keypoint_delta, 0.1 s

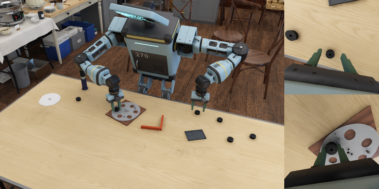R -177 1062 1324, 6 99 -9, 86 -1 51, 35. L 366 1030 1279, -1 100 0, -97 0 23, 62. Base. Camera 1090, 0 58 81, 100 0 0

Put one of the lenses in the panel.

R500502501512500507486500492 L500500500
